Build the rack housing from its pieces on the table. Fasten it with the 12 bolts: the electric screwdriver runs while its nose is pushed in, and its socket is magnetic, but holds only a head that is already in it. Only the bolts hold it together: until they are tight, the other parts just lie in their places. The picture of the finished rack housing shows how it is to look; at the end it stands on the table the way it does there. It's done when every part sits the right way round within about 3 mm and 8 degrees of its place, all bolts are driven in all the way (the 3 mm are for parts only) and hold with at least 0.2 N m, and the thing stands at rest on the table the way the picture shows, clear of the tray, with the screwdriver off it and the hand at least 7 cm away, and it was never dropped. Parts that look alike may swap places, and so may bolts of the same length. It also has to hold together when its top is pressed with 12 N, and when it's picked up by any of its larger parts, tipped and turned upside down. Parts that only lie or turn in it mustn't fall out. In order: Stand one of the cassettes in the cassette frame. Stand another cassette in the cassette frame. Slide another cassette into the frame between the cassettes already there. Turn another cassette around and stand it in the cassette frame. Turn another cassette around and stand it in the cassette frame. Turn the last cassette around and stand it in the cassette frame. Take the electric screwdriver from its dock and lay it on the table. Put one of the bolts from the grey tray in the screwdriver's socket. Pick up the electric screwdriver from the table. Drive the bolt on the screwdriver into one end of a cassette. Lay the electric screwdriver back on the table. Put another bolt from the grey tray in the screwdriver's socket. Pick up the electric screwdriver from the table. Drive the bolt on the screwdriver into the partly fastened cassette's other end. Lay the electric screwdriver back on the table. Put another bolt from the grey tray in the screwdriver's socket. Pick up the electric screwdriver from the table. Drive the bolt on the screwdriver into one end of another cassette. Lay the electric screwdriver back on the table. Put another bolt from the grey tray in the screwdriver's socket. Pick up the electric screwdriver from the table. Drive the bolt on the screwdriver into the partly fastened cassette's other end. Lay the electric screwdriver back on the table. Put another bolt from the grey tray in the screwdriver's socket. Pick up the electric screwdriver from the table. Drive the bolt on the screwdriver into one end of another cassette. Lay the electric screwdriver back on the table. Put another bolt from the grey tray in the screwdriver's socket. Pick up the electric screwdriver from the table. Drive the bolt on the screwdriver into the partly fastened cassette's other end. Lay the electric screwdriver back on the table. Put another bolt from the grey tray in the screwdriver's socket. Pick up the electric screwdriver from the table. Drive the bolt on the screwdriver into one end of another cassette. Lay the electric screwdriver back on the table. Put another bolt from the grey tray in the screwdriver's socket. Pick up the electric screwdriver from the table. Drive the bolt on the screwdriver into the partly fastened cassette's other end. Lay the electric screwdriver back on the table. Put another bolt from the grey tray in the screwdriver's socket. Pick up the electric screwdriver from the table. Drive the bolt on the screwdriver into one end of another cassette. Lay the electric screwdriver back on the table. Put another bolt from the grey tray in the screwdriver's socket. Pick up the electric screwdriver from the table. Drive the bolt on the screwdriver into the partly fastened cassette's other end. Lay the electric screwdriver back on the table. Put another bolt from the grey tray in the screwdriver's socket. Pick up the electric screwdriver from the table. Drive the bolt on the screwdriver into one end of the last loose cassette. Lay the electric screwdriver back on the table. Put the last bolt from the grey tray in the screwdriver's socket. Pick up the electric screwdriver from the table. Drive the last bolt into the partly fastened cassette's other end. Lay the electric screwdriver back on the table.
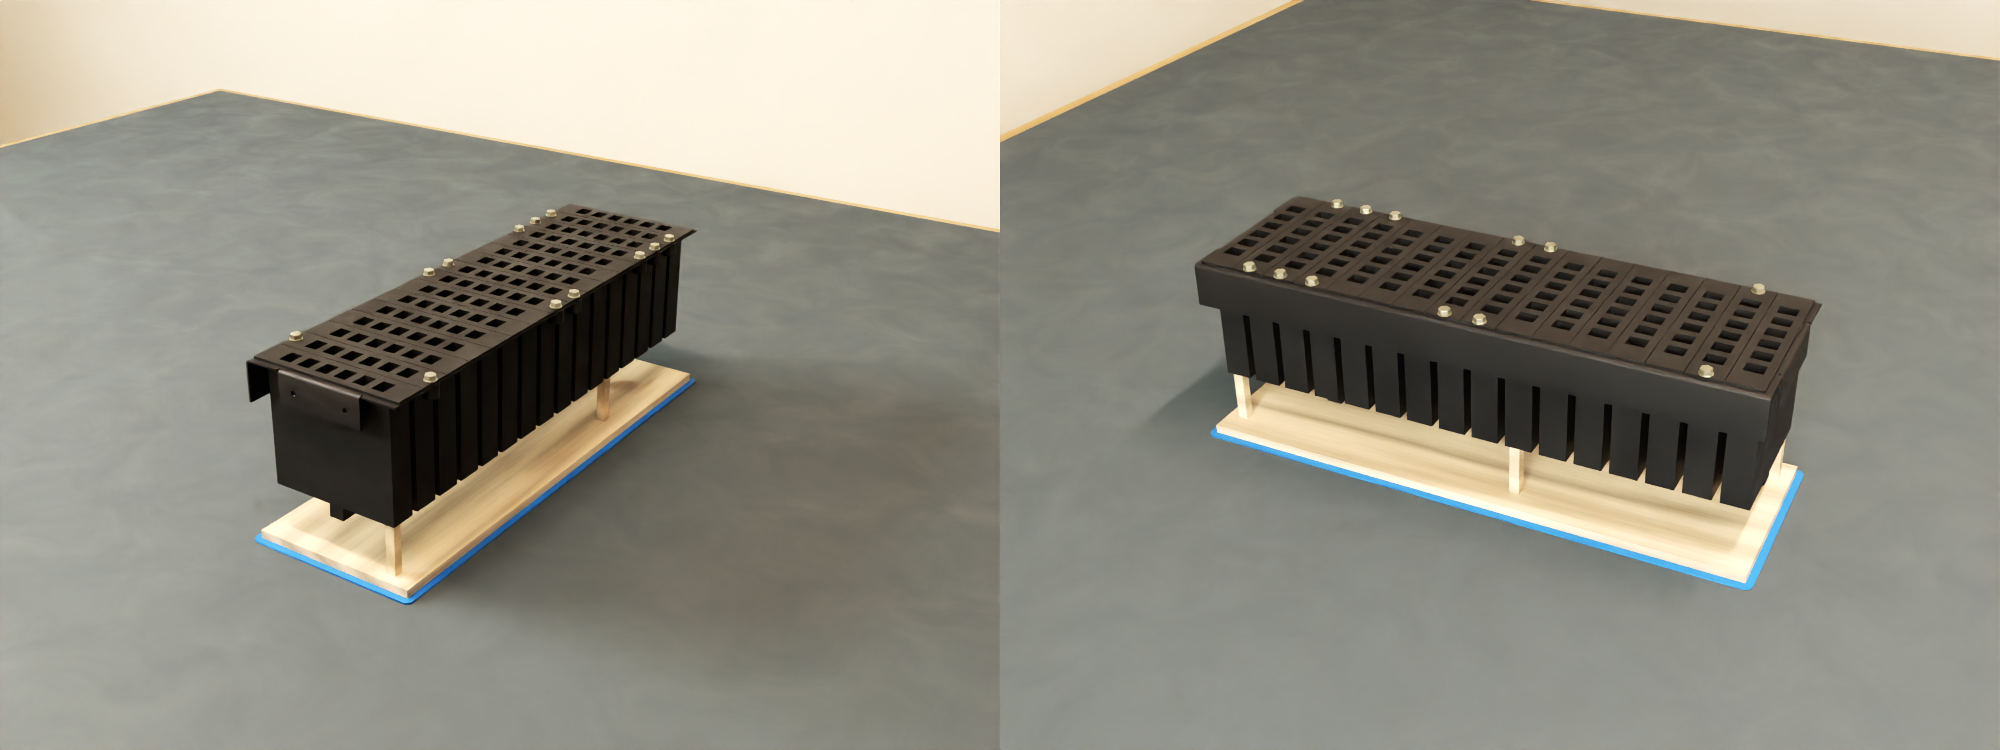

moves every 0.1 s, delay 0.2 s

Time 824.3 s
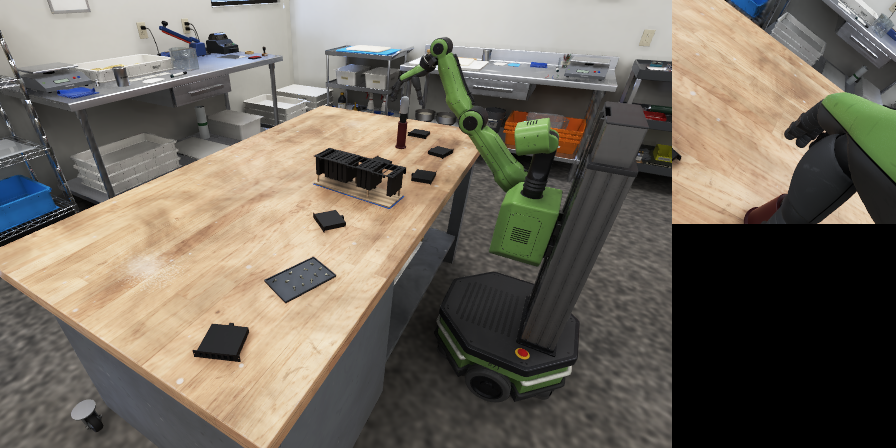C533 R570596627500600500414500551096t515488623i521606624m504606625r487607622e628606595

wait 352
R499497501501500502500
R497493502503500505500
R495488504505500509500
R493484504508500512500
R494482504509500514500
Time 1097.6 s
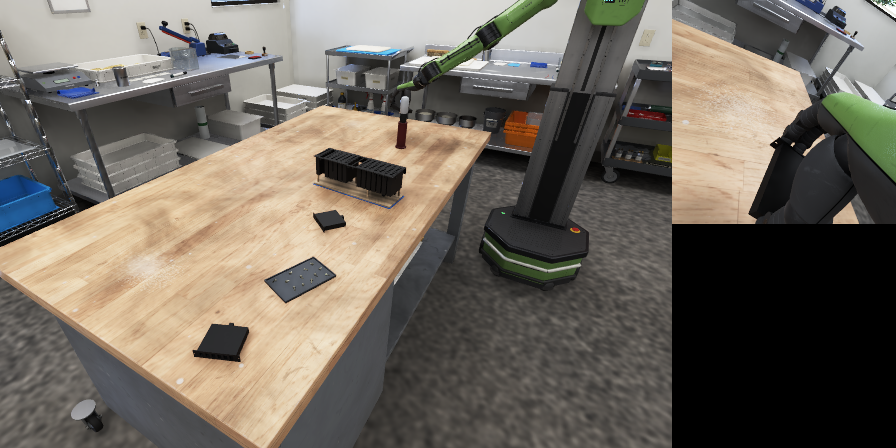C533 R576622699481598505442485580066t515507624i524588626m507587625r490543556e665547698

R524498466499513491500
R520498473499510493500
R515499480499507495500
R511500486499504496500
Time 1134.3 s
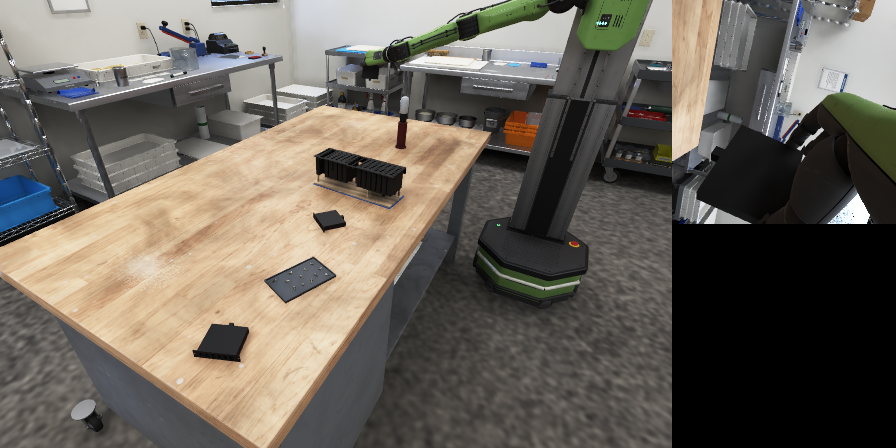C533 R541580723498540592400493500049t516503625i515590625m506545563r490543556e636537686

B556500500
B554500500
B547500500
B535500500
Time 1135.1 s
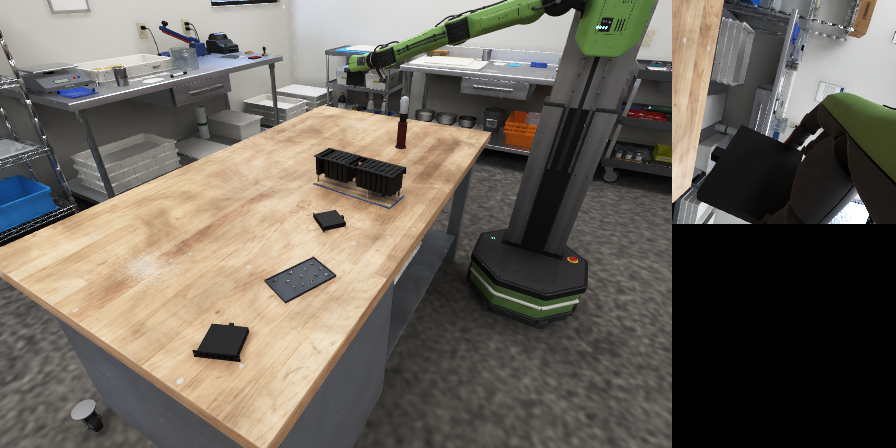C533 R522580690498539592400494500049t516503625i515590625m506545563r490543556e618537654

R496497471499495500500 B500500534
R495496462499494499500t501530497 B500500544
R497496463499494499500 B500500553
R500495469498494499500 B500500562
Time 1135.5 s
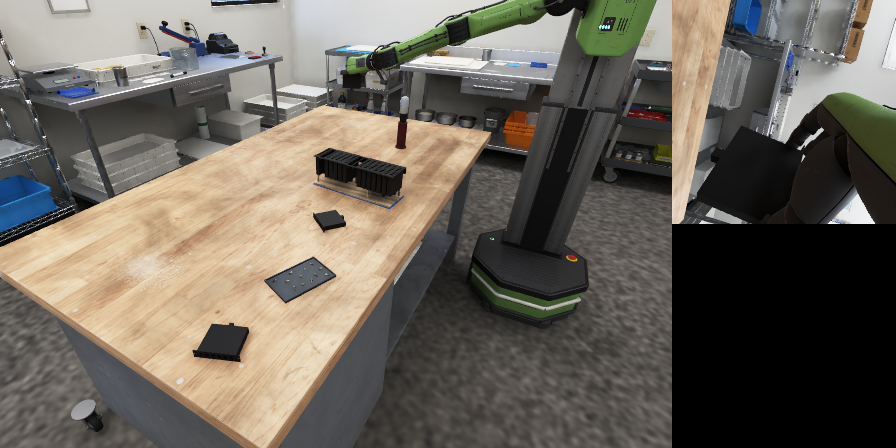C533 R516580668486540590401494488049t515503625i515590625m506545563r490543556e615537647

R502496473498495499500 B500500568
R503496476499496499500 B500500573
R503498479499496499500 B500500577
R503498484499497500500 B500500579
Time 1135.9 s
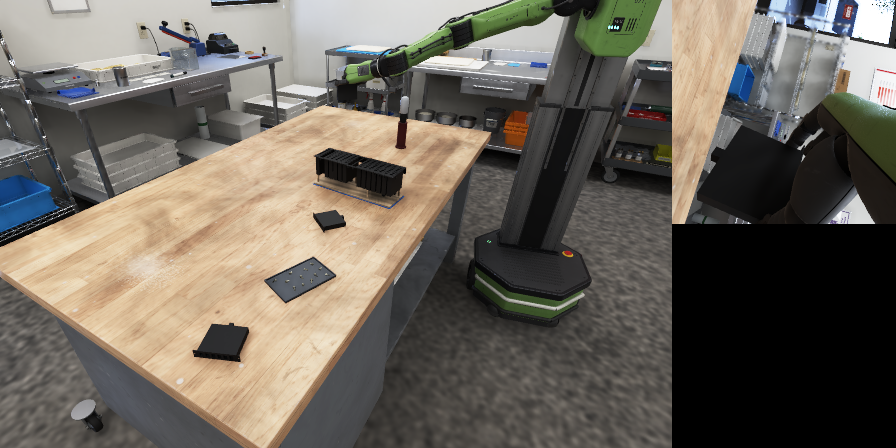C533 R511578612464543583408495462049t515503625i515590625m506545563r490543556e610537624

R504498491499498500500 B500500578
R503498497500499500500 B500500577
R500499501 B500500574
R498500505500501500500t502530497 B500500569
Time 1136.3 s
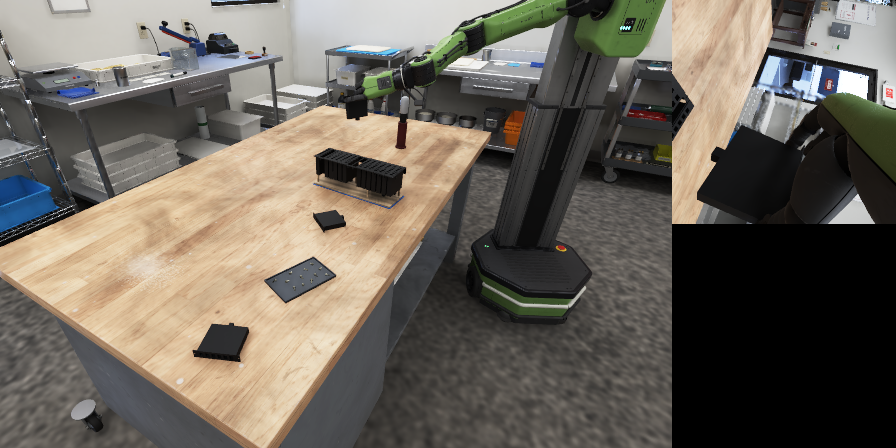C533 R519578554443544569421495438049t515504625i515590625m506545563r490543556e611537594

R495501510500502501500 B500500562
R492501514500503501500 B500500555
R488501518501504501500 B500500546
R485502521501505501500 B500500536
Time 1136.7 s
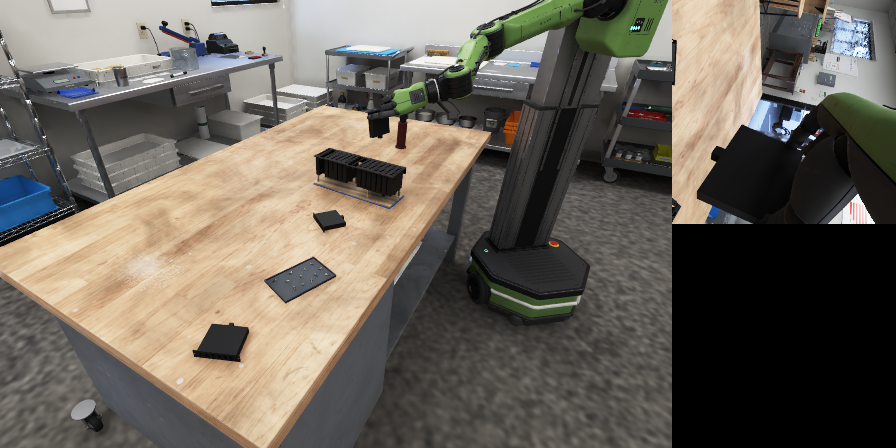C533 R533578515431543558434495425049t516504625i515590625m506545563r490543556e617537569

R482503525500505502500 B500500524
R480503528500506502500t501530497 B500500513
R479503529501506502500
R481502526501505501500
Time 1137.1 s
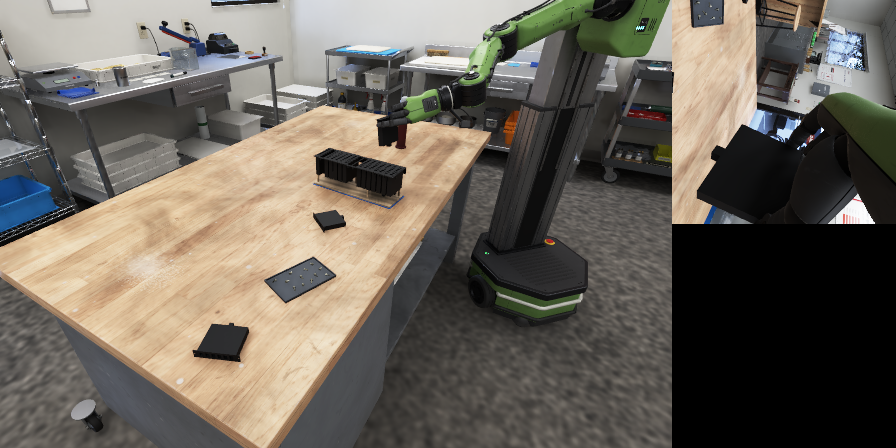C533 R536579505429541557436494424049t516504625i515590625m506545563r490543556e622537557

R487501519500504501500
R494500510
R498500504
R500499501500500500500
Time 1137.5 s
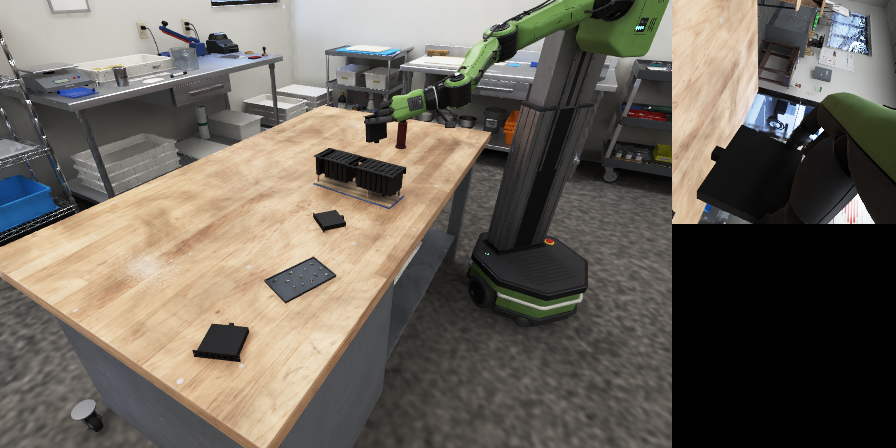C533 R529580514432539562431493428049t516504625i515590625m506545563r490543556e622537556

hold
hold
Rt500530497
hold
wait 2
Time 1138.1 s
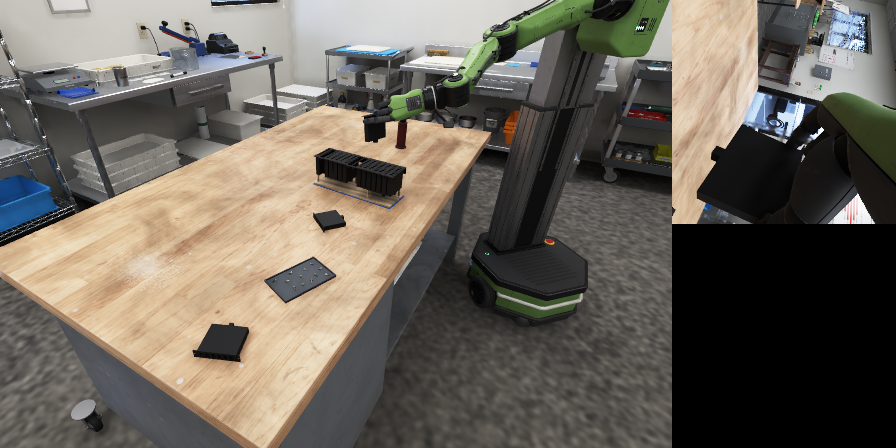C533 R529580515432539562430493429049t516504625i515590625m506545563r490543556e622537557

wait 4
Rt501530497
hold
R500502500
R500509500e500510500
R501518500e500519500
R500523500e500524500
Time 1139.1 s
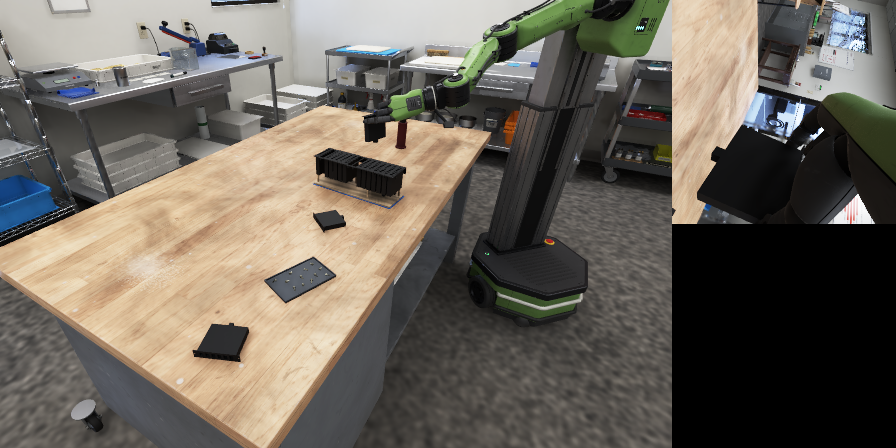C533 R529580515432540562431493428049t515504625i515590625m506545563r490543556e622537557

R500521499e500523500
R500516500e500518500
R500508500
hold
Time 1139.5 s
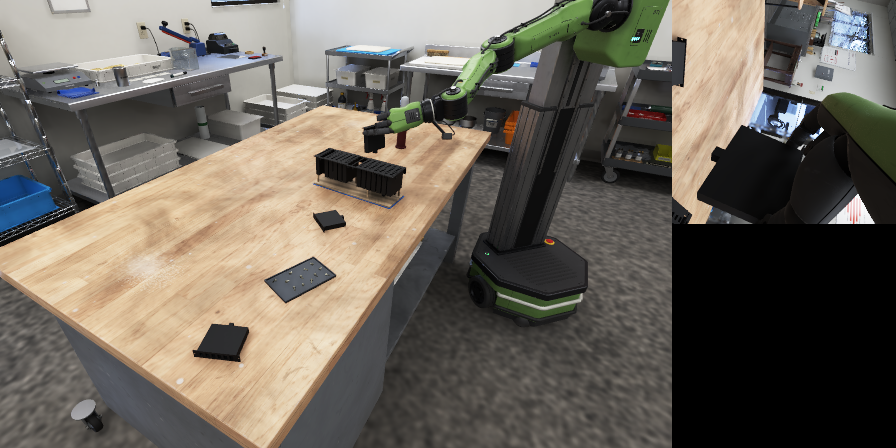C533 R529590515432539562430493428049t515504625i515590625m506545563r490543556e622546557

hold
hold
hold
hold
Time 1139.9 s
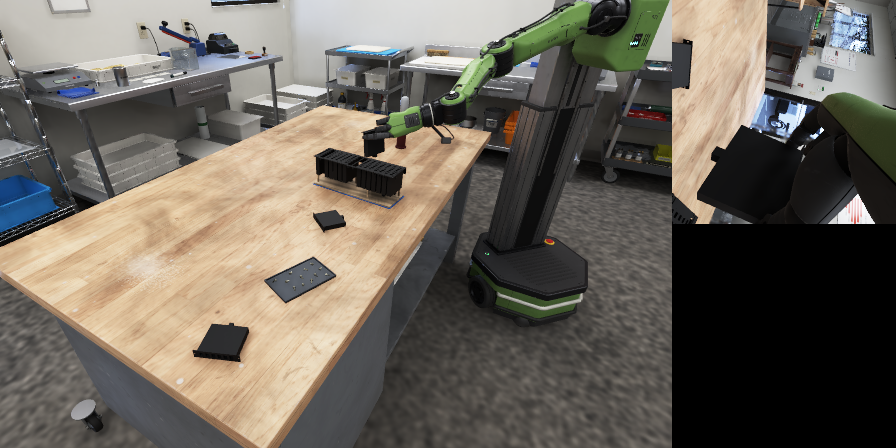C533 R529592515432540562431493428049t515504625i515590625m506545563r490543556e622548557

Rt502530497
R499502504501500501500
R497505509501499503500
R494509515501498504500
R492512520502496504500
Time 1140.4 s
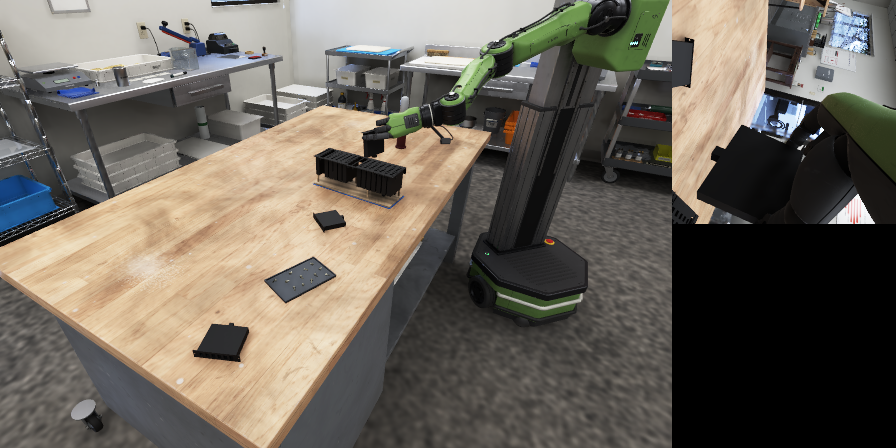C533 R528592516432539562431493428049t516504625i515590625m506545563r490543556e622548557

R492513525502495503500
R491514527502496502500t501530497
R491513527502496501500
R491512527502496501500
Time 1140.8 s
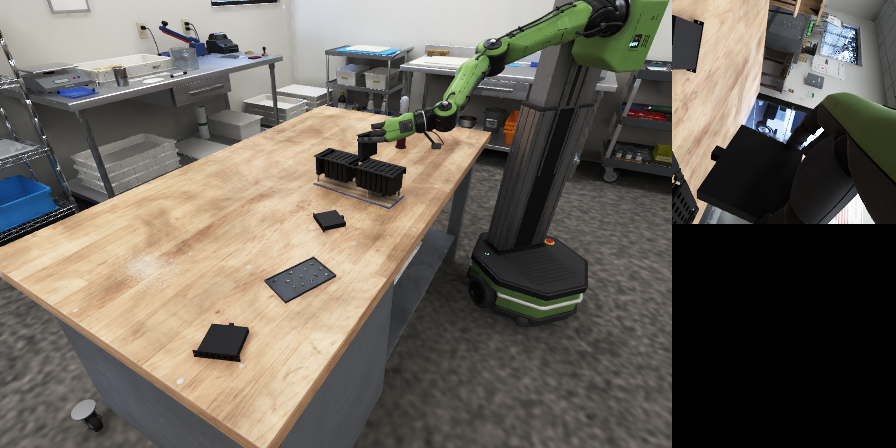C533 R525597525426533559436492424049t516504625i515590625m506545563r490543556e620547563

R492509525502496500500
R494507523502497500500
R497505518
R499503512501499499500
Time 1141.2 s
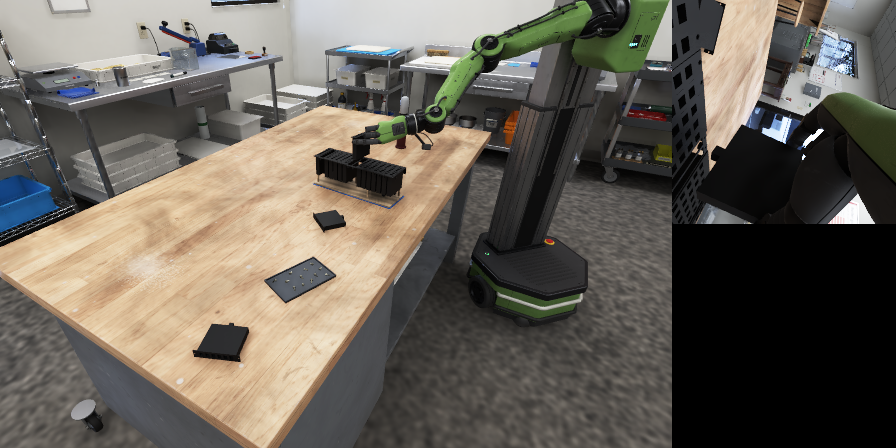C533 R521603536422531555441494420049t516504625i515590625m506545563r490543556e618546570

R499502506
hold
hold
Rt500530497
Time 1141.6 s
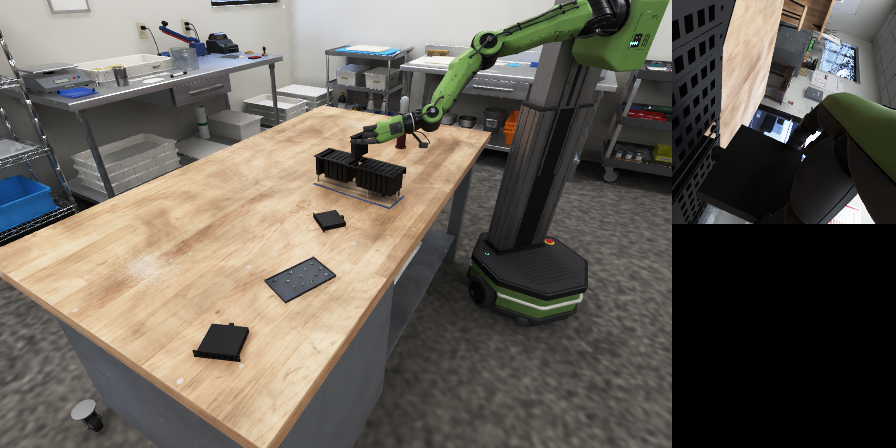C533 R520604541422531554442495419049t516504625i515590625m506545563r490543556e617544572

hold
hold
hold
hold
